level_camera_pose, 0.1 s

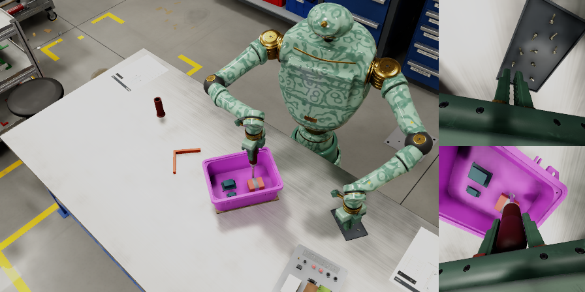R 66 1317 1058, 0 100 0, 54 0 84, 35. L 431 1480 801, 5 99 -11, 92 0 40, 8. Base. Camera 1521, -4 76 64, 100 6 0
R516829515500600500554500584035 L608870450505599489592500540008 B500500500

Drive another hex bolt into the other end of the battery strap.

R517829515500600500554500584022 L608870450505599489592500540009
